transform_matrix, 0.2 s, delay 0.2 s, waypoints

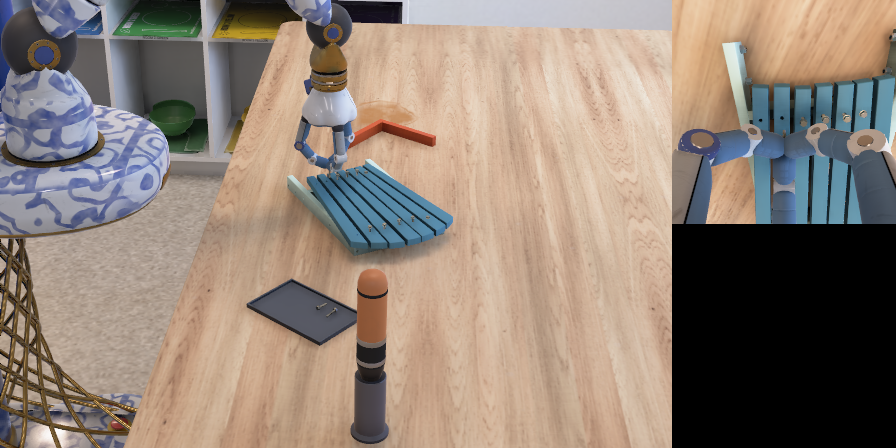R 483 153 64, 0 0 -100, 100 -7 0, 0, tips 0 -8 133, 7 4 132, -7 4 133. Base. Camera 632 -1567 903, -7 87 -48, 100 8 0
matrix: 0.068 0.998 -0.001 0.483 0.998 -0.068 -0.004 0.153 -0.004 -0.001 -1.000 0.064; gripper: 0.000; thumb: 0.000 -0.008 0.133; index: 0.007 0.004 0.132; middle: -0.007 0.004 0.133
base: 0.000 0.000 0.000

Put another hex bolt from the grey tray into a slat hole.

matrix: 0.067 0.998 -0.005 0.481 0.998 -0.067 -0.003 0.154 -0.003 -0.005 -1.000 0.060; thumb: 0.000 -0.002 0.129; index: 0.000 0.000 0.127; middle: 0.000 0.000 0.128
base: 0.001 0.000 0.001
